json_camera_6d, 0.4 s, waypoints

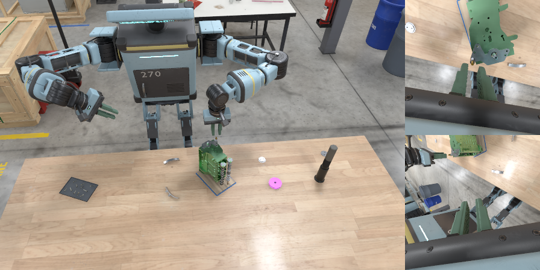R -345 -82 1165, 67 28 69, -56 80 23, 13. L 61 -13 1336, 1 69 73, -99 10 -8, 17. Base. Camera 1191, 0 -69 -72
{"right": {"position": [-0.345, -0.082, 1.165], "rotation": [0.484, 0.538, -0.691, -0.562, 0.796, 0.226], "gripper": 0.013}, "left": {"position": [0.061, -0.013, 1.336], "rotation": [0.128, 0.719, -0.683, -0.992, 0.102, -0.078], "gripper": 0.017}, "base": [0.000, 0.000, 0.000]}

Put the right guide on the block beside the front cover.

{"right": {"position": [-0.345, -0.082, 1.165], "rotation": [0.484, 0.537, -0.691, -0.561, 0.797, 0.226], "gripper": 0.013}, "left": {"position": [0.061, -0.019, 1.330], "rotation": [0.128, 0.721, -0.681, -0.992, 0.103, -0.077], "gripper": 0.017}, "base": [0.000, 0.000, 0.000]}
